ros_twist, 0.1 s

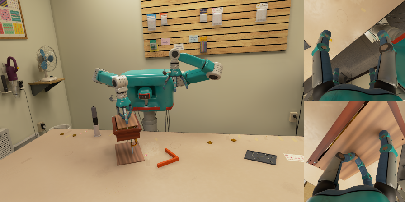R 555 -38 227, -5 4 -100, -36 93 5, 1, tips 0 -6 122, 75 0 122, 0 8 122, -75 0 122. L 323 246 346, 0 0 -100, 0 -100 0, 126, tips 0 73 123, 73 0 123, 0 -73 123, -73 0 123. Base. Camera 1692 314 643, -95 -16 -27, -15 99 -7

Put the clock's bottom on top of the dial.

right_twist: {linear: {x: -0.015, y: -0.022, z: -0.003}, angular: {x: 0.00, y: 0.00, z: 0.00}}
right_gripper: {position: 0.000}
right_thumb: {thumb_x: 0.000, thumb_y: 0.000, thumb_z: 0.000}
right_index: {index_x: 0.000, index_y: 0.000, index_z: 0.000}
right_middle: {middle_x: 0.000, middle_y: 0.000, middle_z: 0.000}
right_ring: {ring_x: 0.000, ring_y: 0.000, ring_z: 0.000}
left_twist: {linear: {x: 0.000, y: 0.000, z: -0.005}, angular: {x: 0.00, y: 0.00, z: 0.00}}
left_gripper: {position: 0.126}
left_thumb: {thumb_x: 0.000, thumb_y: 0.000, thumb_z: 0.000}
left_index: {index_x: 0.000, index_y: 0.000, index_z: 0.000}
left_middle: {middle_x: 0.000, middle_y: 0.000, middle_z: 0.000}
left_ring: {ring_x: 0.000, ring_y: 0.000, ring_z: 0.000}
cmd_vel: {linear: {x: 0.000, y: 0.000}, angular: {z: 0.00}}
